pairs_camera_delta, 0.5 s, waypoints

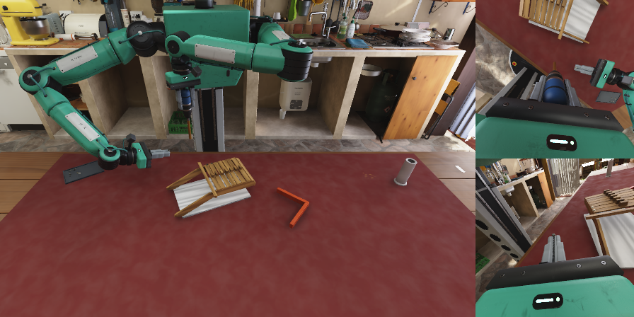R -291 -21 1019, 82 -9 57, 51 58 -64, 2. L -191 -201 935, -1 80 59, -85 31 -42, 36. Base. Camera 700, 1 -80 -60

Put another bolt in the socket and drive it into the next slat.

R: position x=+65 y=-18 z=+12 rotation rx=-0.4 ry=+3.8 rz=-6.4 grip=-1 | L: position x=+0 y=-1 z=+0 grip=-36 | base forward=+0 left=+0 turn_left=+0.0
